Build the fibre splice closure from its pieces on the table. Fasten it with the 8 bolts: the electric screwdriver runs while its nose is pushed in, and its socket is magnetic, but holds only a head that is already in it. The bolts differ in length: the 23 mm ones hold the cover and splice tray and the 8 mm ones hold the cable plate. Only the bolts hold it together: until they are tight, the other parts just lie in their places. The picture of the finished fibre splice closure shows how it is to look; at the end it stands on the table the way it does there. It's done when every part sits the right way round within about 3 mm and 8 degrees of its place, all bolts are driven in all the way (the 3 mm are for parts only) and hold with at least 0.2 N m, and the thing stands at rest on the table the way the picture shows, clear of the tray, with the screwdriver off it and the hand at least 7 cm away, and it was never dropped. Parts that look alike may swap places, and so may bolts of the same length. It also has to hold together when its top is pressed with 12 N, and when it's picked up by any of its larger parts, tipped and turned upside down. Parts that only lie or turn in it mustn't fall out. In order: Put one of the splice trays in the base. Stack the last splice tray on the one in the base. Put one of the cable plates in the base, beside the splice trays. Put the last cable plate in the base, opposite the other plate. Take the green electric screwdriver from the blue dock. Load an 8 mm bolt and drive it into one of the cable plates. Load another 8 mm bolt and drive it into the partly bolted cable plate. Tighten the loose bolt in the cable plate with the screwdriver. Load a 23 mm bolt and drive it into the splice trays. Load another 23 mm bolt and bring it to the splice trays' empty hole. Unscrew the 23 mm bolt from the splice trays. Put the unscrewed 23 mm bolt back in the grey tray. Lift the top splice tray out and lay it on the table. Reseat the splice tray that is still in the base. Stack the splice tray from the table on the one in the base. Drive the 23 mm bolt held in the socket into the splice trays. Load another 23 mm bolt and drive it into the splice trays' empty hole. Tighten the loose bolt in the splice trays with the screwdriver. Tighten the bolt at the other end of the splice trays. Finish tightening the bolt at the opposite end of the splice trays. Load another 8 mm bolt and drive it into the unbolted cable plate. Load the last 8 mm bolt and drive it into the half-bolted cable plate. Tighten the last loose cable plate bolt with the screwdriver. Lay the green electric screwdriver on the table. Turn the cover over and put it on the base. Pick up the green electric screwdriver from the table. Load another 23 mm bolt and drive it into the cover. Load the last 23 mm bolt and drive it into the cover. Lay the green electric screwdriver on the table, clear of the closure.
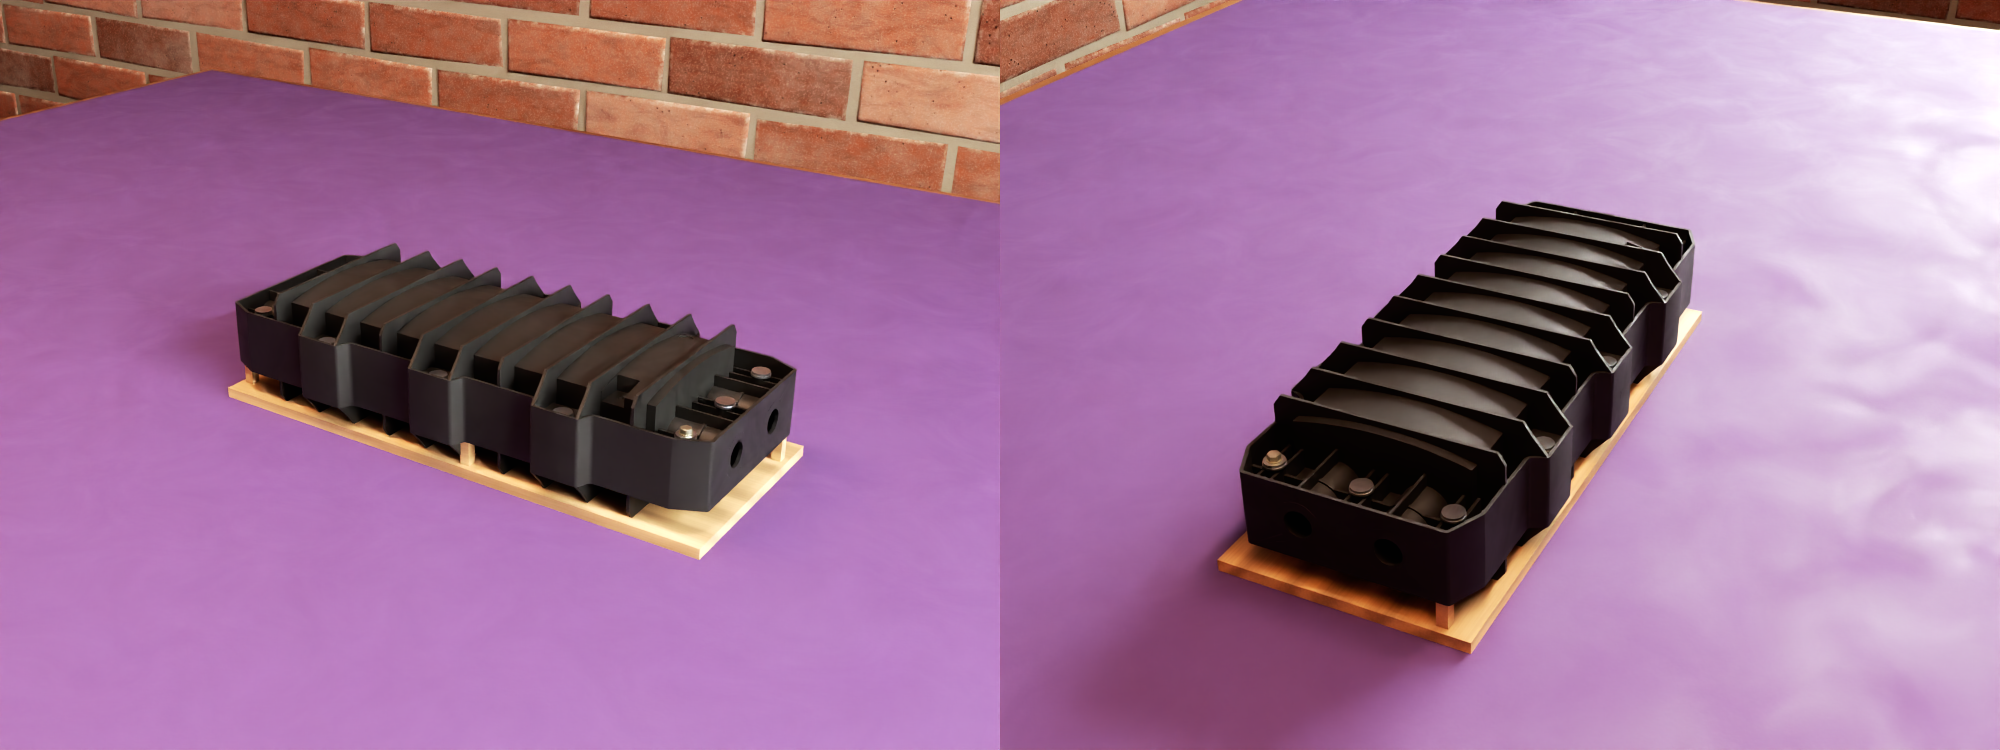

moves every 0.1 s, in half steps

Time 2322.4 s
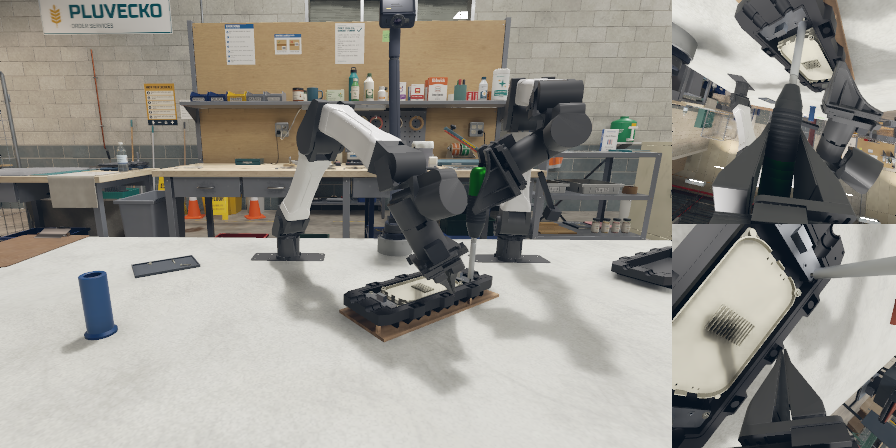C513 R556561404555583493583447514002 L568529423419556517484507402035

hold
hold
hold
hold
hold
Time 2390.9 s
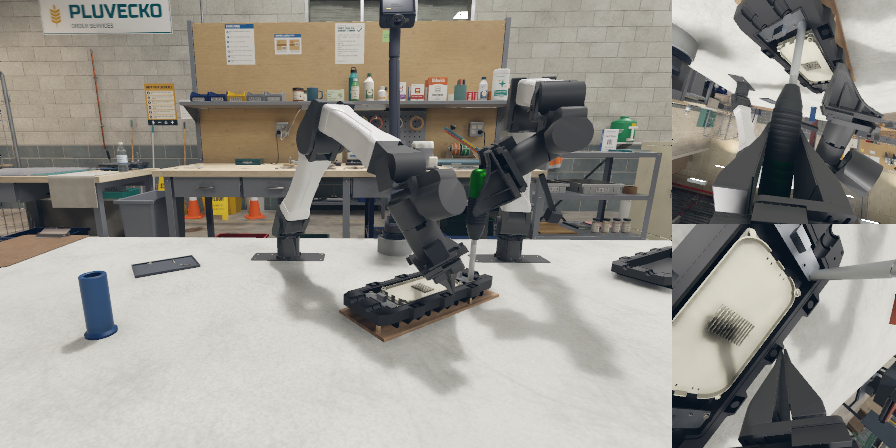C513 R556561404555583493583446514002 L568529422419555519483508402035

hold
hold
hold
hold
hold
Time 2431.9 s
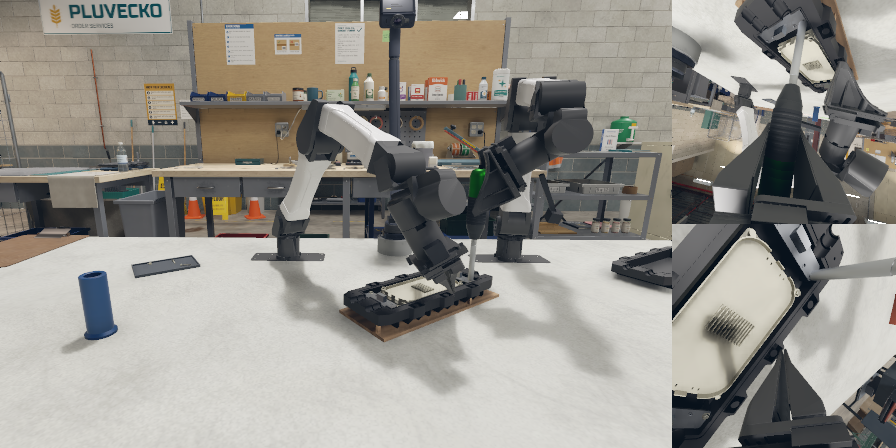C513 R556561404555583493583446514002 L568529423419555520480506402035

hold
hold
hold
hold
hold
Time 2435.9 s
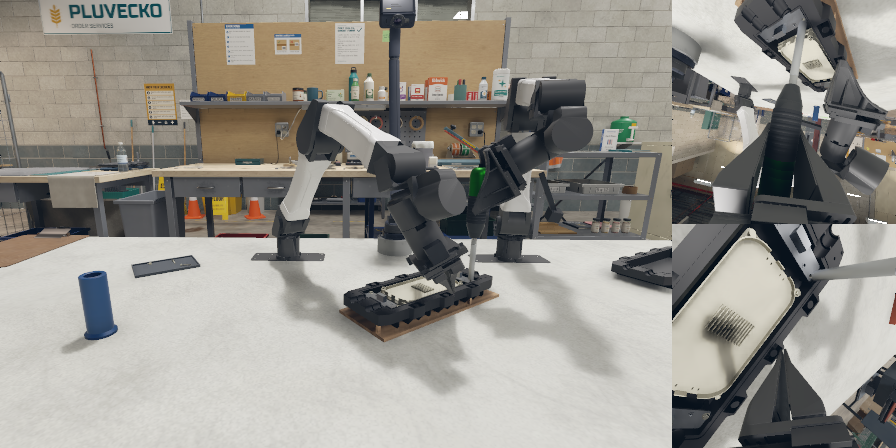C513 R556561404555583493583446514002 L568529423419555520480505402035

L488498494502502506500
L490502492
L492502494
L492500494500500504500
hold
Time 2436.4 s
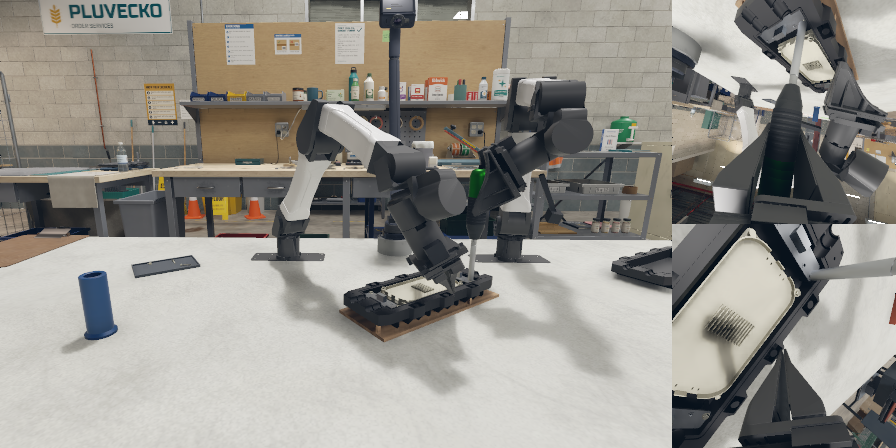C513 R556561404555583493583446514002 L568529423419555520480506402035

hold
hold
hold
hold
hold
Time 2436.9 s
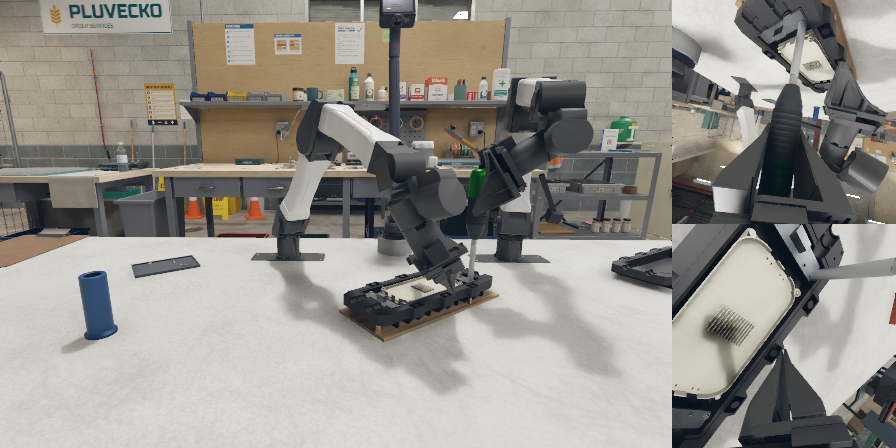C513 R556561404555583493583446514002 L568529423419555520480506402035

hold
hold
hold
hold
hold
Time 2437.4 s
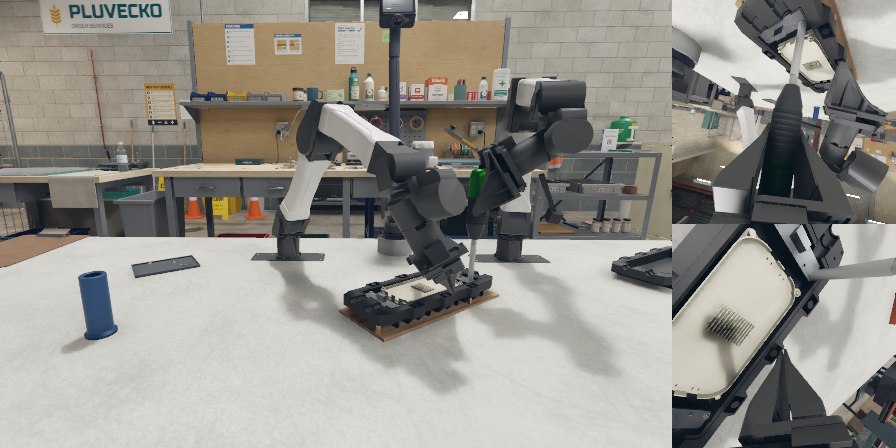C513 R556561404555583493583446514002 L568529423419555520480506402035

hold
hold
hold
hold
hold
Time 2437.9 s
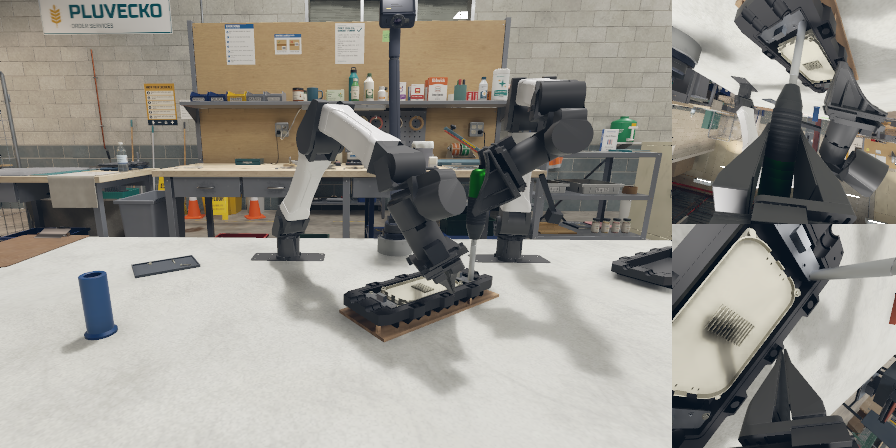C513 R556561404555583493583446514002 L568529423419555520480506402035

hold
hold
hold
hold
hold
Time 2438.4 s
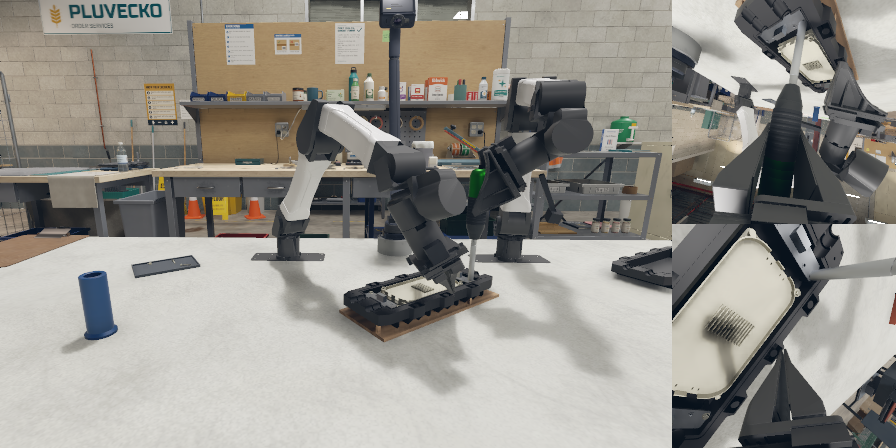C513 R556561404555583493583446514002 L568529423419555520480506402035

hold
hold
hold
hold
hold
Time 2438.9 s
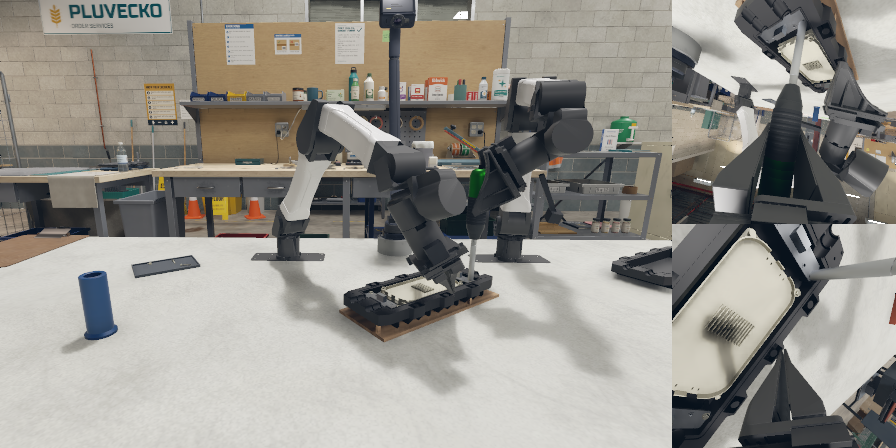C513 R556561404555583493583446514002 L568529423419555520480506402035

hold
hold
hold
hold
hold
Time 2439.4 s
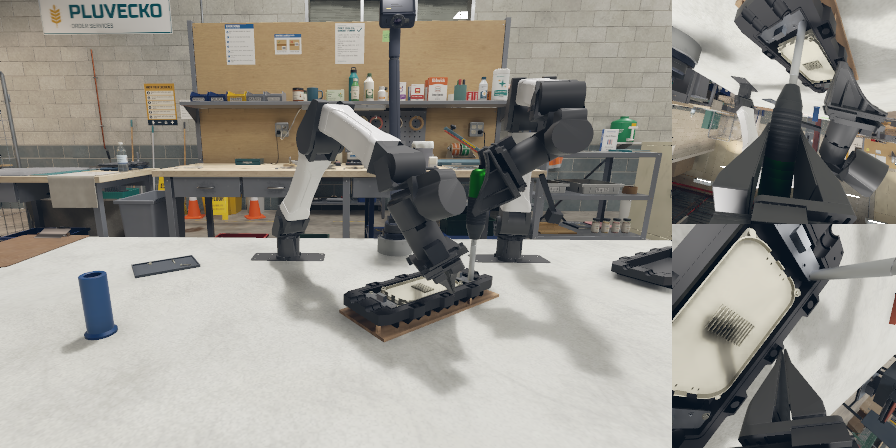C513 R556561404555583493583446514002 L568529423419555520480506402035

hold
hold
hold
hold
hold
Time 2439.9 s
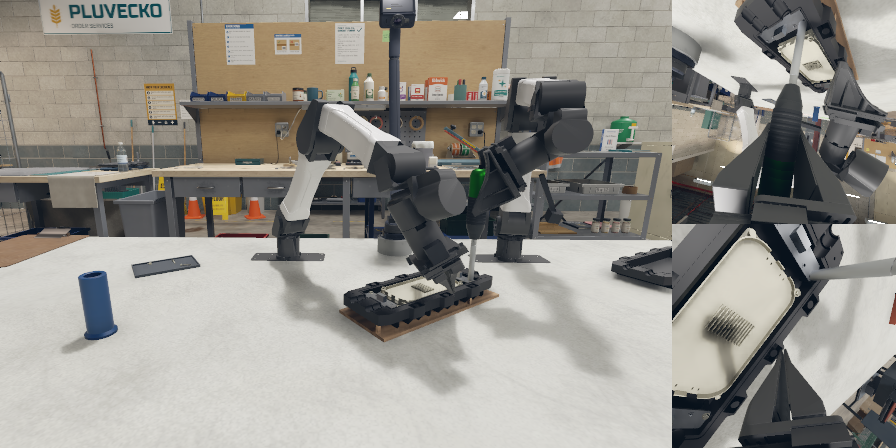C513 R556561404555583493583446514002 L568529423419555520480506402035

hold
hold
hold
hold
hold
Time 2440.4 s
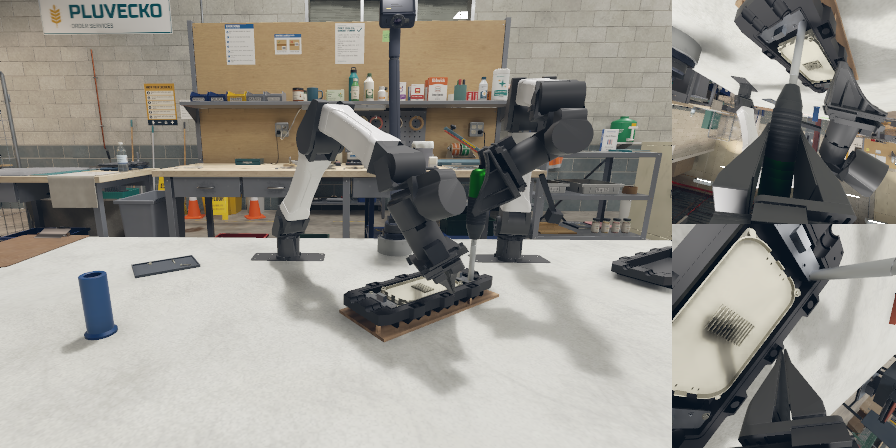C513 R556561404555583493583446514002 L568529423419555520480506402035

hold
L492488498496502508500
L490464504490500512500
L492456504484502512500
L496460498476506508500
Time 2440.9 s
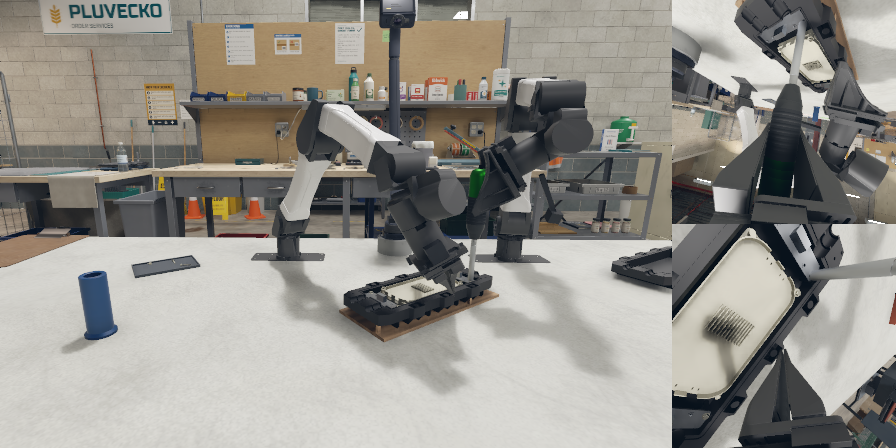C513 R556561404555583493583446514002 L568529423419555520480506402035

L496460496
L492456498482504512500
L488466496490502512500
L486484494498500510500
L486496492502500508500
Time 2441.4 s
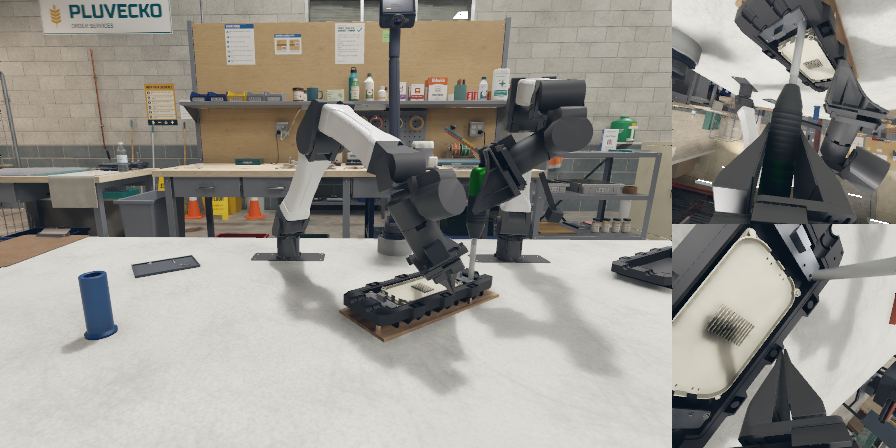C513 R556561404555583493583446514002 L568529423419555520479505402035

L488500492502500506500
L488502490
L490504492502500504500
hold
hold
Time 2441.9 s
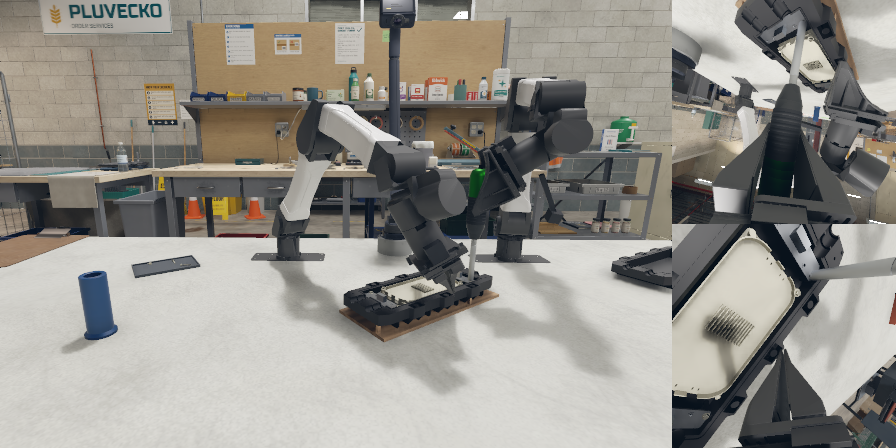C513 R556561404555583493583446514002 L568529423419555521479506402035

hold
hold
hold
hold
hold
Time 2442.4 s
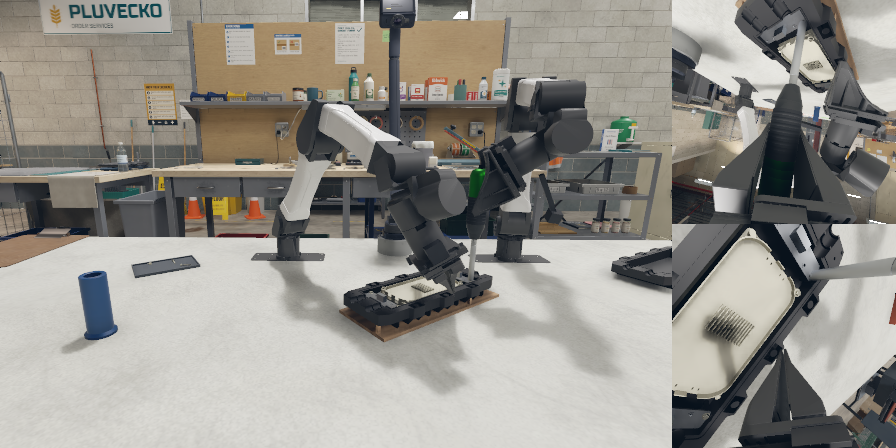C513 R556561404555583493583446514002 L568529423419555521479506402035

hold
hold
hold
hold
hold
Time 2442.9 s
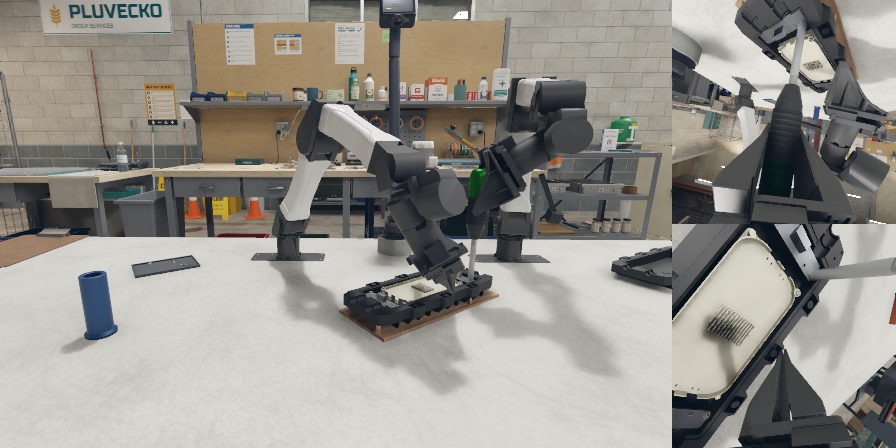C513 R556561404555583493583446514002 L568529423419555521479506402035

hold
hold
hold
hold
hold
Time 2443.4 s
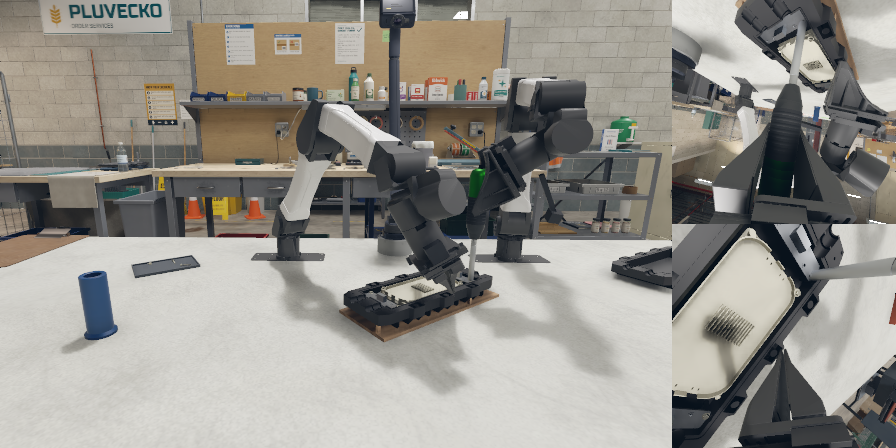C513 R556561404555583493583446514002 L568529423419555521479506402035

hold
hold
hold
hold
hold
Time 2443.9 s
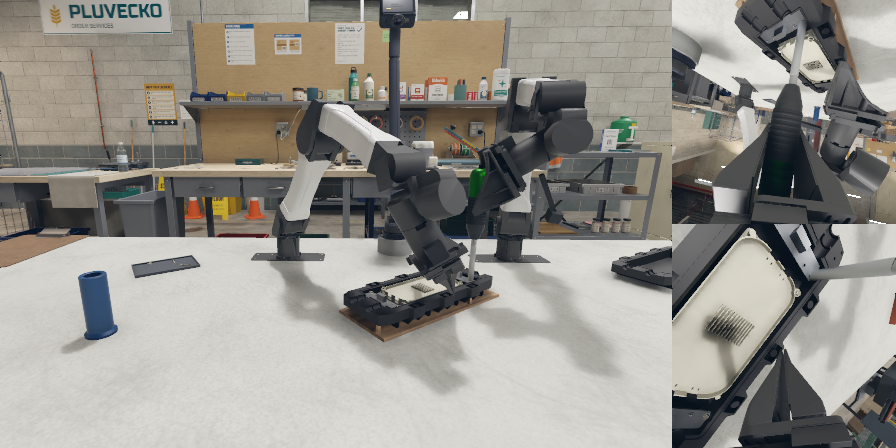C513 R556561404555583493583446514002 L568529423419555521479506402035

hold
hold
hold
hold
hold
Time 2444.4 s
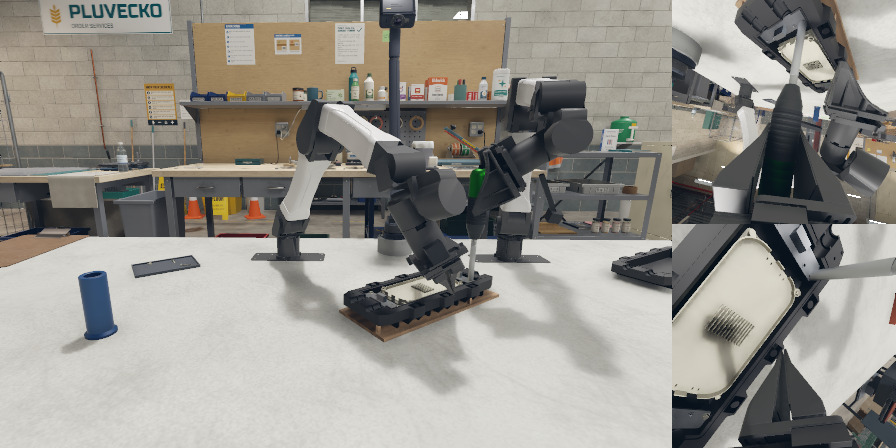C513 R556561404555583493583446514002 L568529423419555521479506402035

hold
hold
hold
hold
hold
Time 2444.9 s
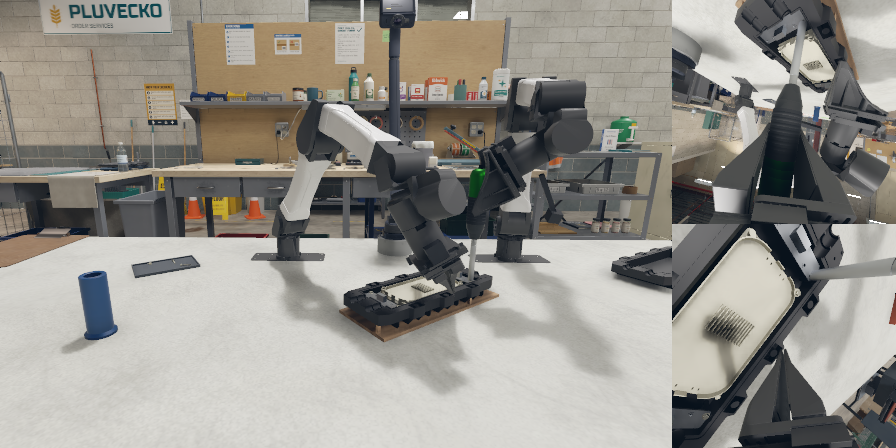C513 R556561404555583493583446514002 L568529423419555521479506402035

hold
hold
hold
hold
hold
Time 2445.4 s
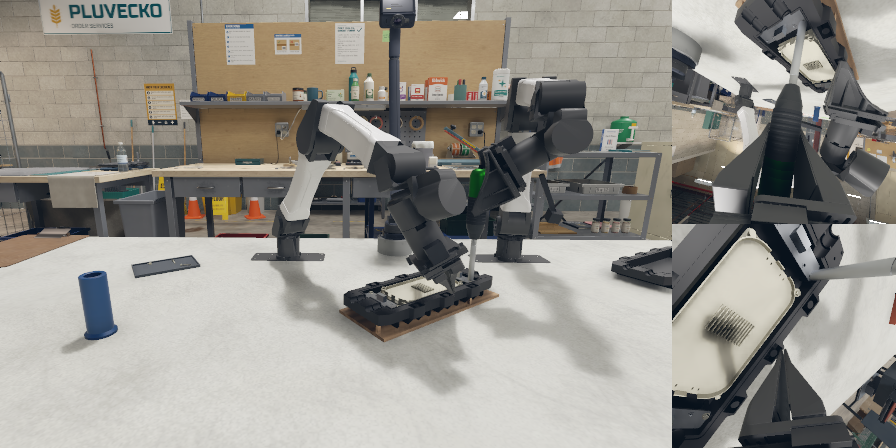C513 R556561404555583493583446514002 L568529423419555521479506402035

hold
hold
hold
hold
hold
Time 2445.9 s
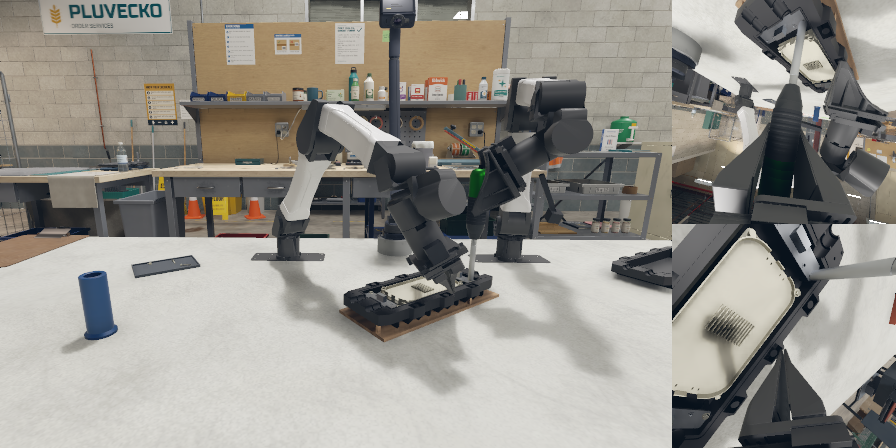C513 R556561404555583493583446514002 L568529423419555521479506402035

L492494494498500506500
L490472500492500510500
L490454506486502512500
L494456500480504510500
L498460496476506508500
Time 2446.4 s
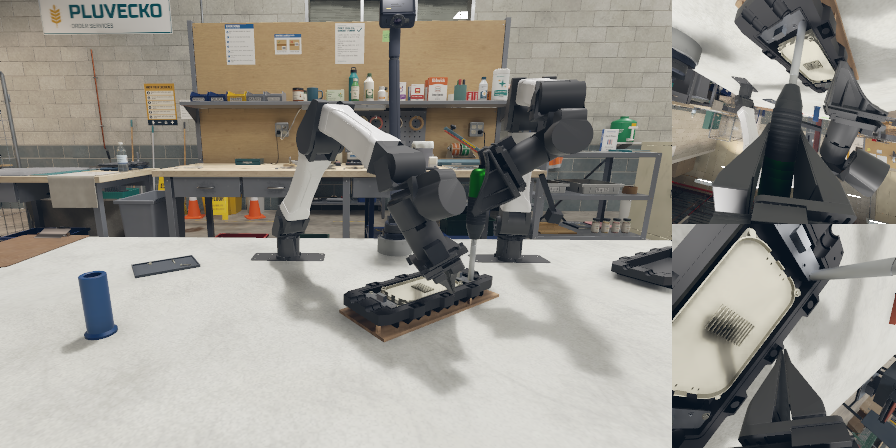C513 R556561404555583493583446514002 L568529423419555520479505402035

L494456498478504510500
L490458498486502512500
L488474496494502510500
L488490492500500508500
L488496492502500506500
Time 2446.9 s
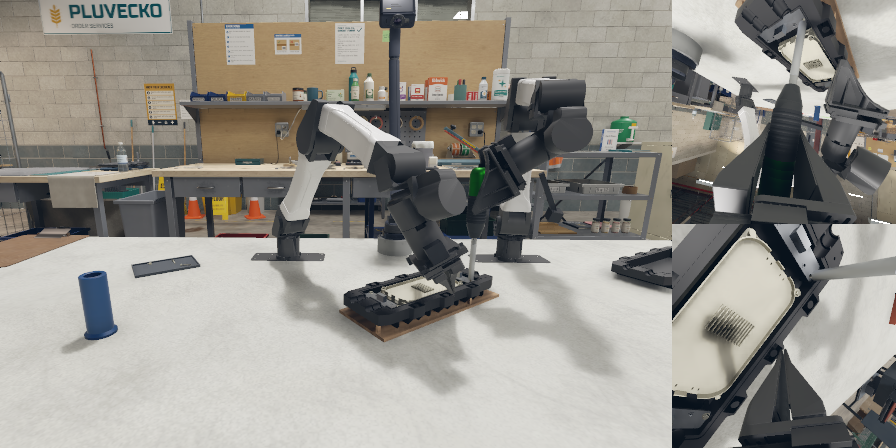C513 R556561404555583493583446514002 L568529423419555520479505402035

L490500490
L490502492502500504500
L492500492
hold
hold
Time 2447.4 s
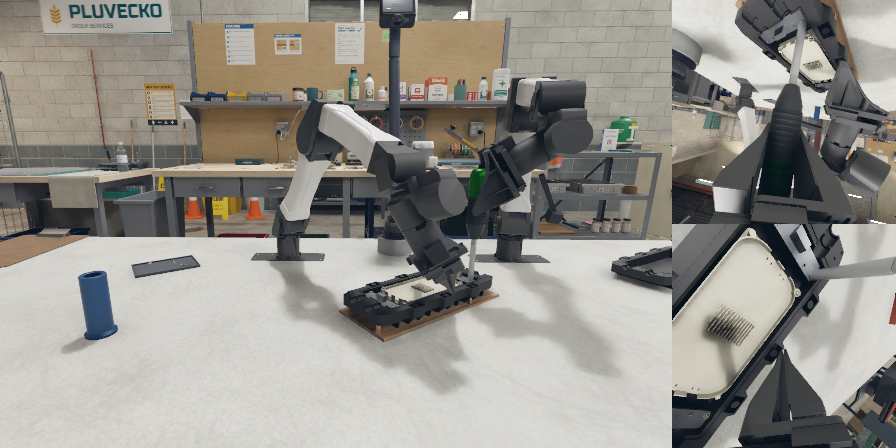C513 R556561404555583493583446514002 L568529423419555521479506402035

hold
hold
hold
hold
hold
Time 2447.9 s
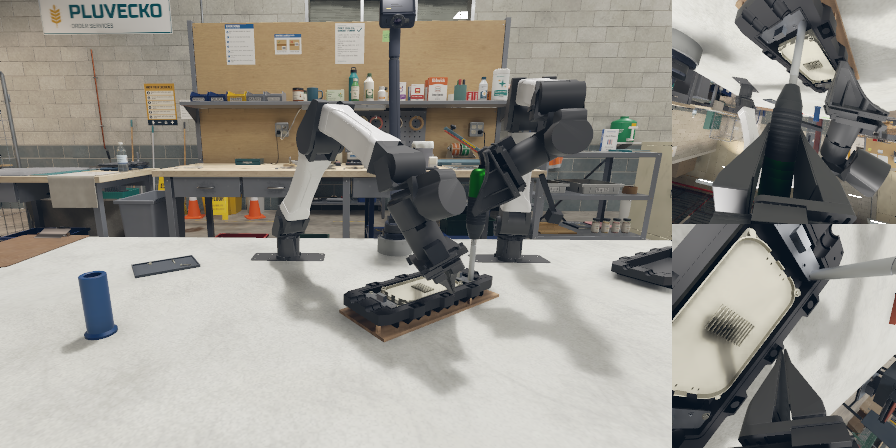C513 R556561404555583493583446514002 L568529423419555521479506402035

hold
hold
hold
hold
hold
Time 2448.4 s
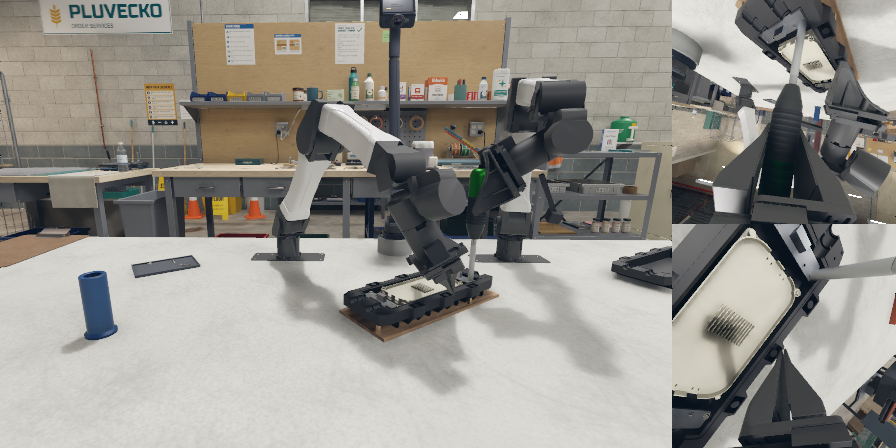C513 R556561404555583493583446514002 L568529423419555521479506402035

hold
hold
hold
hold
hold
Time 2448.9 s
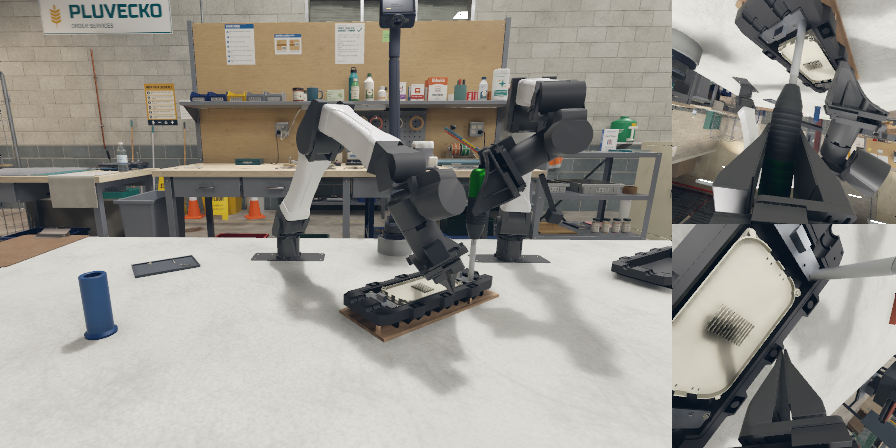C513 R556561404555583493583446514002 L568529423419555521479506402035

hold
hold
hold
hold
hold
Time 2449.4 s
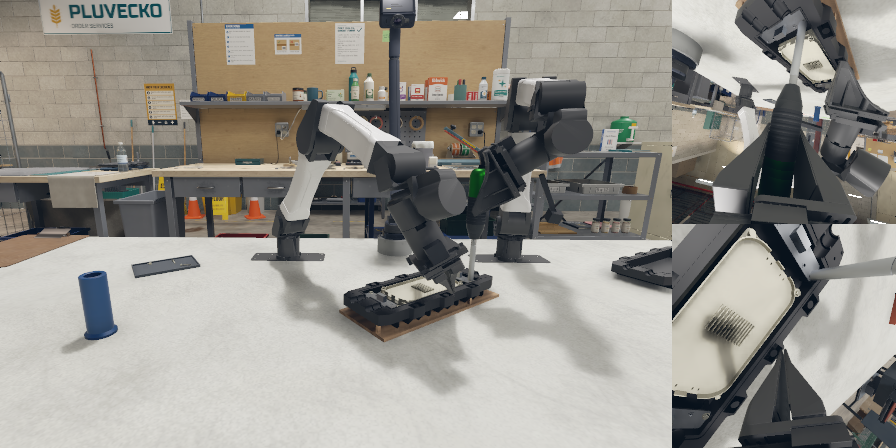C513 R556561404555583493583446514002 L568529423419555521479506402035

hold
hold
hold
hold
hold
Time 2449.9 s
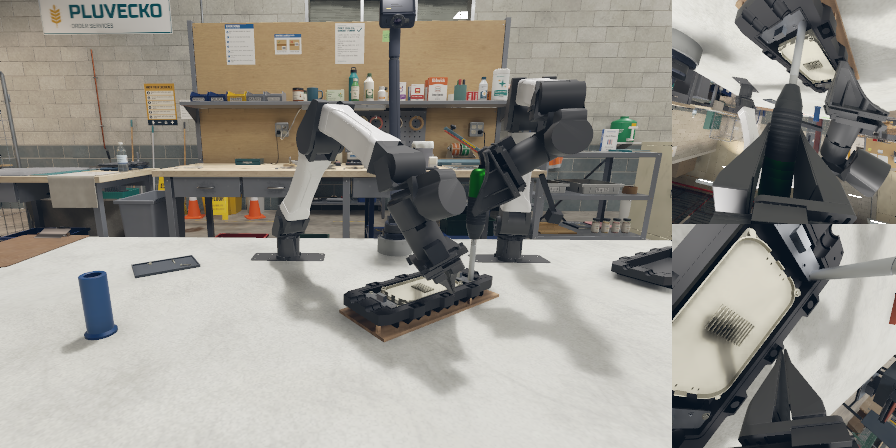C513 R556561404555583493583446514002 L568529423419555521479506402035

hold
hold
hold
hold
hold
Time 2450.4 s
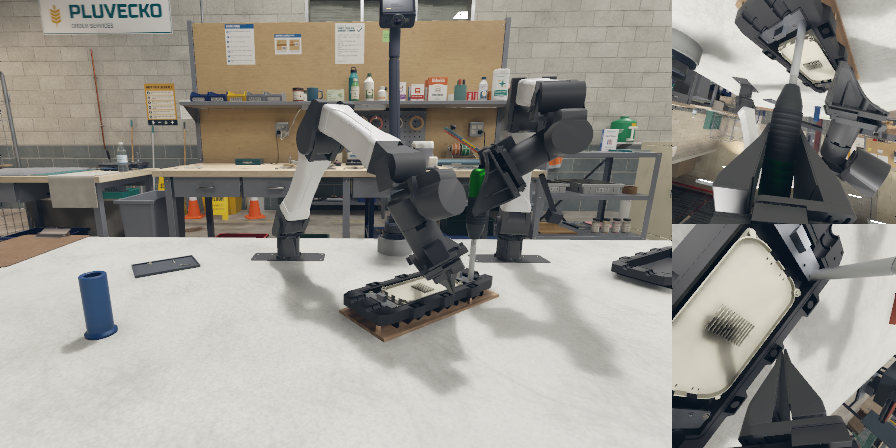C513 R556561404555583493583446514002 L568529423419555521479506402035

hold
hold
hold
hold
hold
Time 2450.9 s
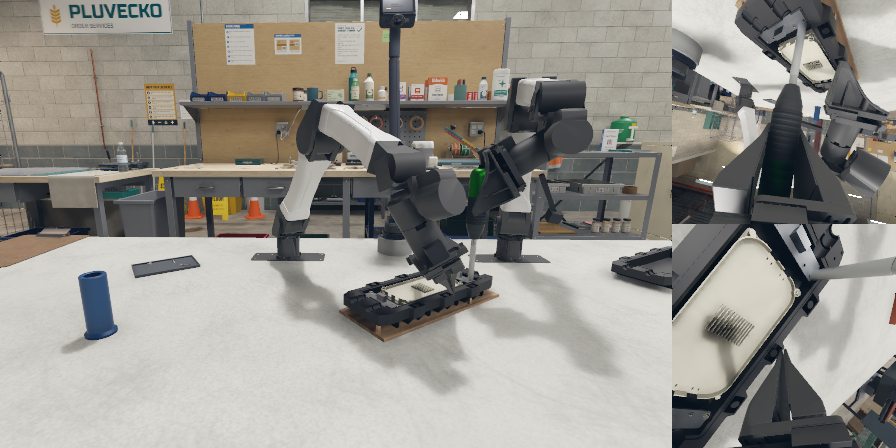C513 R556561404555583493583446514002 L568529423419555521479506402035

hold
hold
hold
hold
L492490496498500506500
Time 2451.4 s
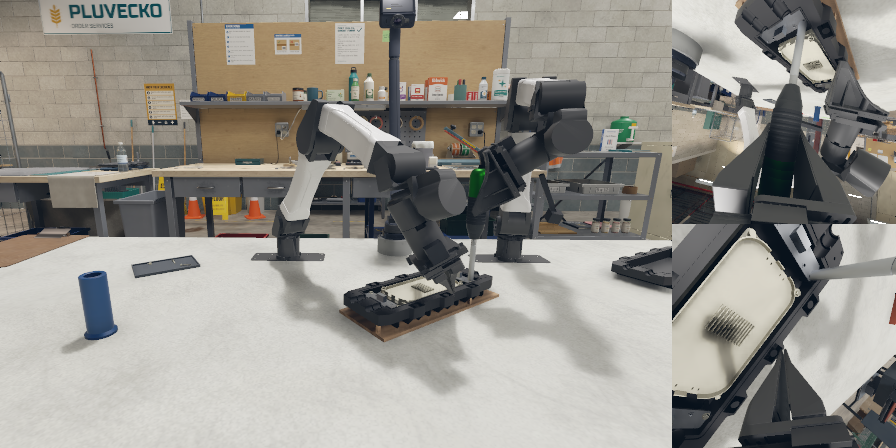C513 R556561404555583493583446514002 L568529423419555521479506402035

L490468502492500510500
L492454504484502512500
L498460498478504508500
L498462496476506508500
L494458498480504510500
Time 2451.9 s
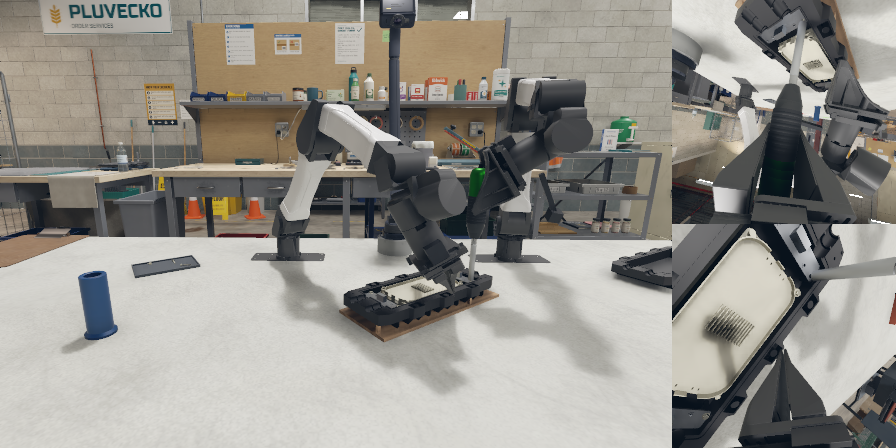C513 R556561404555583493583446514002 L568529423419555520479504402035

L490464498488502512500
L488482496496500510500
L488494492502500508500
L488500492502500506500
L488502490
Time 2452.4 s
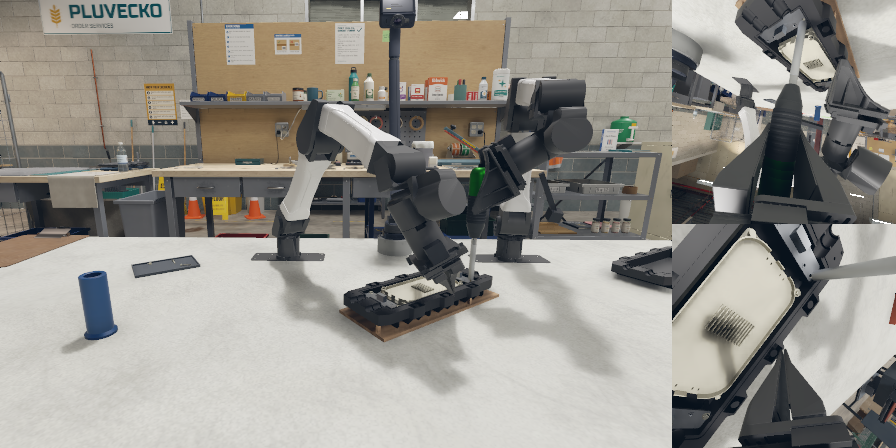C513 R556561404555583493583446514002 L568529423419555521478505402035

L490502492502500504500
L492500492
hold
L492500492
hold
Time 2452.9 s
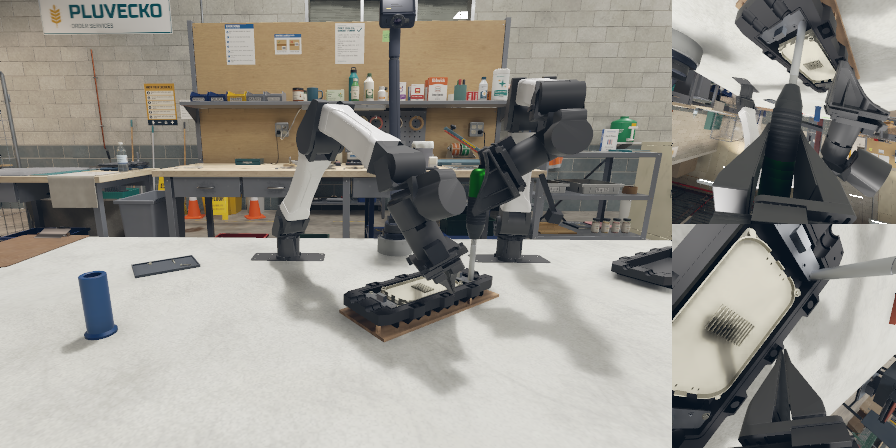C513 R556561404555583493583446514002 L568529423419555521478505403035

hold
hold
hold
hold
hold
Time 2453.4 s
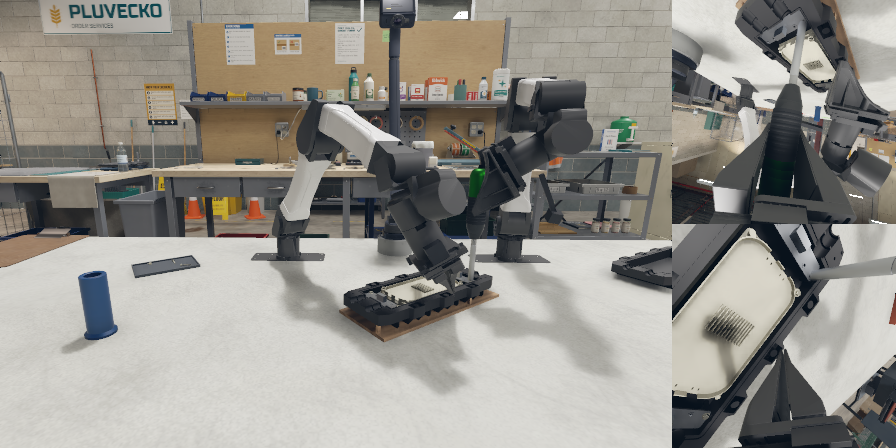C513 R556561404555583493583446514002 L568529423419555521478505403035

hold
hold
hold
hold
hold
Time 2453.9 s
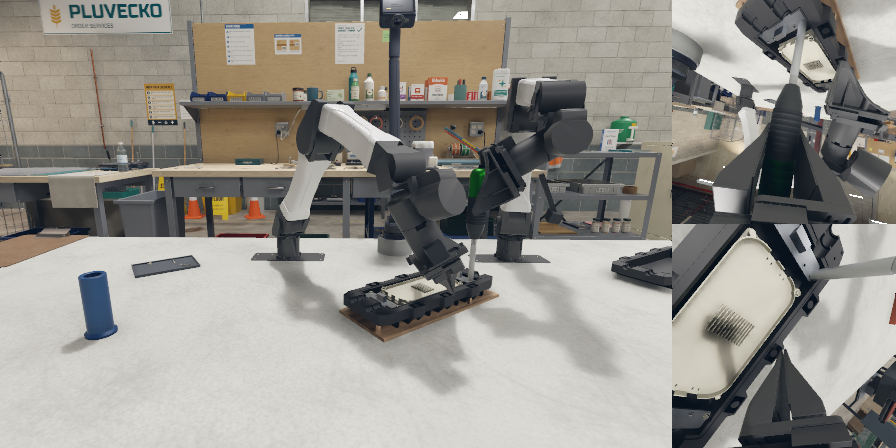C513 R556561404555583493583446514002 L568529423419555521478505403035

hold
hold
hold
hold
hold
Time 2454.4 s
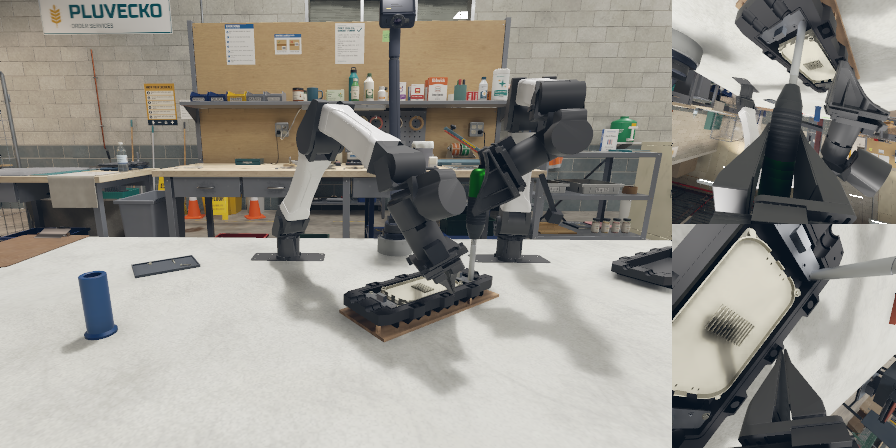C513 R556561404555583493583446514002 L568529423419555521478505403035

hold
hold
hold
hold
hold
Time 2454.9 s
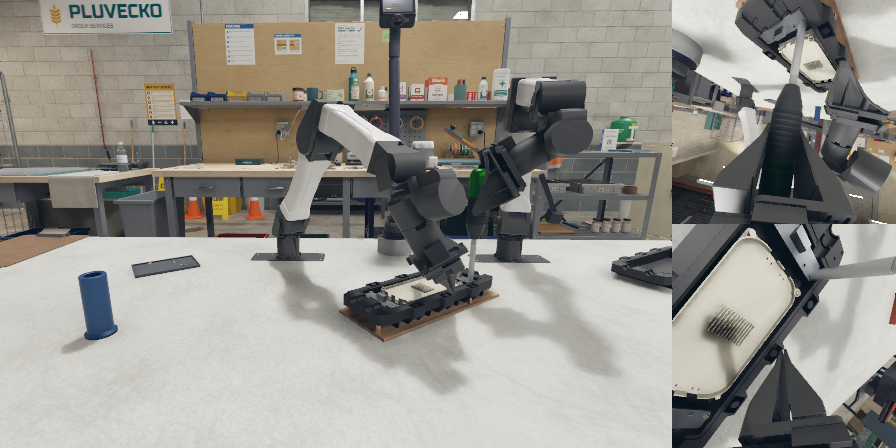C513 R556561404555583493583446514002 L568529423419555521478505403035

hold
hold
hold
hold
hold
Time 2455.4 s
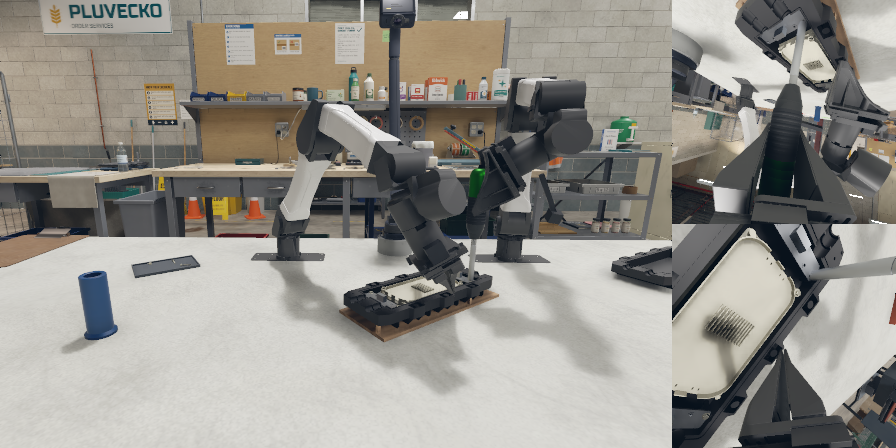C513 R556561404555583493583446514002 L568529423419555521478505403035

hold
hold
hold
hold
hold
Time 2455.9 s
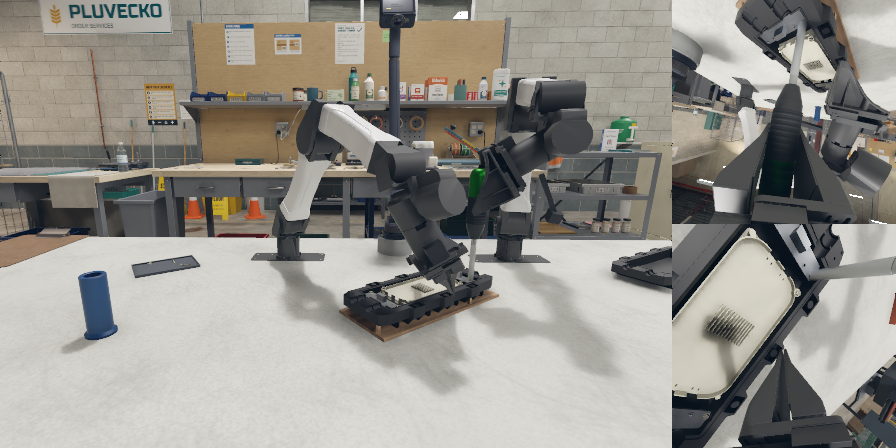C513 R556561404555583493583446514002 L568529423419555521478505403035

hold
hold
hold
hold
hold
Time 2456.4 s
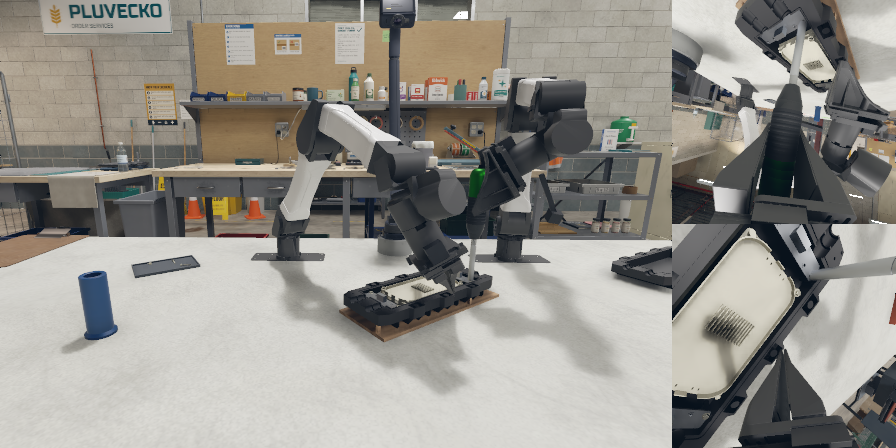C513 R556561404555583493583446514002 L568529423419555521478505403035

hold
hold
hold
hold
hold
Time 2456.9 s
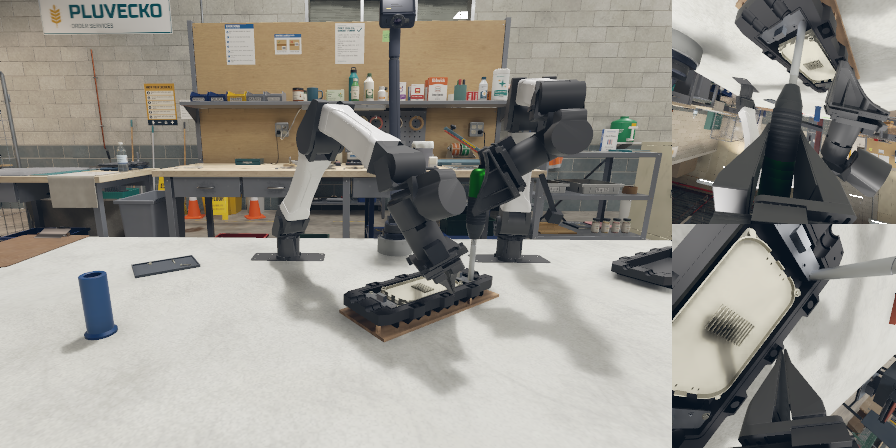C513 R556561404555583493583446514002 L568529423419555521478505403035

L492496494
L490474498494500510500
L490454504486500512500
L494456500480504510500
L498460494476506508500
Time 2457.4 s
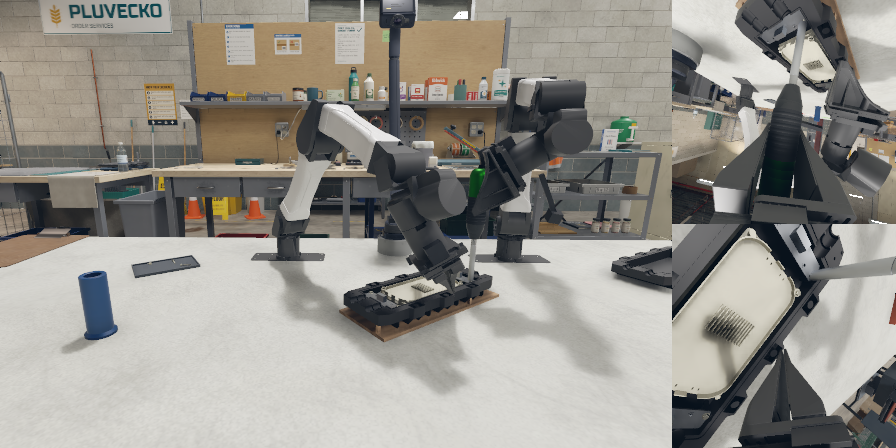C513 R556561404555583493583446514002 L568529423419555521478505403035

L496458496478504510500
L490458500486502512500
L488474498494500510500
L486490494500500508500
L488496492502500508500
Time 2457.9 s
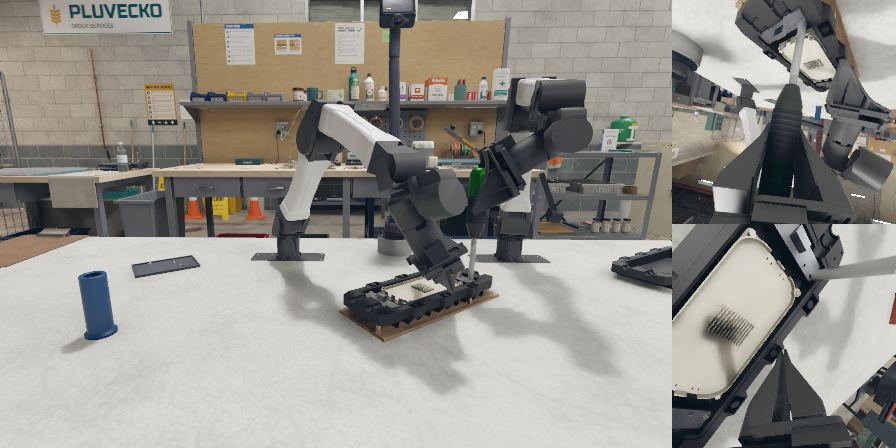C513 R556561404555583493583446514002 L568529423419555521478504403035

L492500492502500506500
hold
L492500492502500504500
hold
hold
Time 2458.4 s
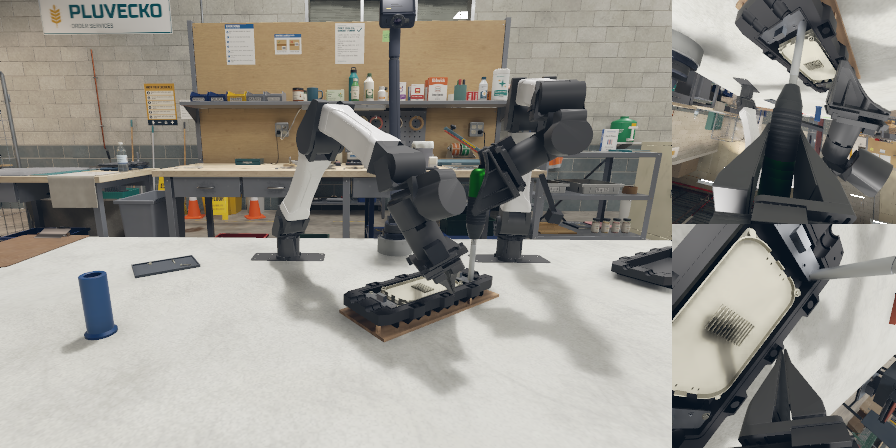C513 R556561404555583493583446514002 L568529423419555521478505403035

hold
hold
hold
hold
hold
